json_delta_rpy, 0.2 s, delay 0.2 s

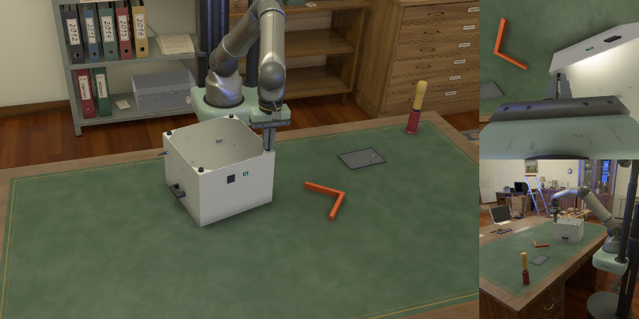R 622 -24 213, -1 0 -100, -7 -100 0, 5. Base. Camera 1849 -495 1065, -78 25 -57, 29 96 2

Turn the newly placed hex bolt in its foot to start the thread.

{"arm": {"position": {"x": 0.1, "y": 0.0, "z": 0.0}, "rotation": {"roll": 0.1, "pitch": 0.5, "yaw": -0.2}, "grip": 0.17}}
